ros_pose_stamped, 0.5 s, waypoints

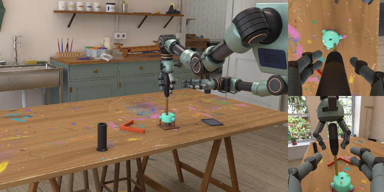R 632 4 217, 28 96 0, 96 -28 0, 57, tips 0 -38 145, 12 37 147, -12 37 147. L 655 117 204, 1 -5 -100, -98 19 -2, 56, tips 0 37 145, 12 -36 147, -12 -36 147. Base. Camera -747 1258 553, 80 -57 -21, -58 -82 3
right_pose: {position: {x: 0.6319, y: 0.0040, z: 0.2166}, orientation: {x: -0.567, y: -0.424, z: -0.566, w: 0.422}}
right_gripper: {position: 0.0572}
right_thumb: {thumb_x: 0.0000, thumb_y: -0.0376, thumb_z: 0.1455}
right_index: {index_x: 0.0115, index_y: 0.0367, index_z: 0.1466}
right_middle: {middle_x: -0.0115, middle_y: 0.0368, middle_z: 0.1466}
left_pose: {position: {x: 0.6546, y: 0.1172, z: 0.2044}, orientation: {x: 0.635, y: -0.772, z: 0.023, w: 0.015}}
left_gripper: {position: 0.0564}
left_thumb: {thumb_x: 0.0000, thumb_y: 0.0374, thumb_z: 0.1454}
left_index: {index_x: 0.0115, index_y: -0.0361, index_z: 0.1467}
left_middle: {middle_x: -0.0115, middle_y: -0.0361, middle_z: 0.1466}
base: {forward: 0.0000, left: 0.0000, turn_left: 0.000}

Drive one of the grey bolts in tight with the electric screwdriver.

right_pose: {position: {x: 0.6319, y: 0.0040, z: 0.2165}, orientation: {x: -0.567, y: -0.424, z: -0.566, w: 0.422}}
right_gripper: {position: 0.0579}
right_thumb: {thumb_x: 0.0000, thumb_y: -0.0379, thumb_z: 0.1455}
right_index: {index_x: 0.0115, index_y: 0.0375, index_z: 0.1468}
right_middle: {middle_x: -0.0115, middle_y: 0.0372, middle_z: 0.1466}
left_pose: {position: {x: 0.6538, y: 0.1153, z: 0.2041}, orientation: {x: 0.876, y: -0.482, z: 0.018, w: 0.022}}
left_gripper: {position: 0.0565}
left_thumb: {thumb_x: 0.0000, thumb_y: 0.0376, thumb_z: 0.1454}
left_index: {index_x: 0.0115, index_y: -0.0358, index_z: 0.1468}
left_middle: {middle_x: -0.0115, middle_y: -0.0358, middle_z: 0.1467}
base: {forward: -0.0002, left: 0.0001, turn_left: 0.000}
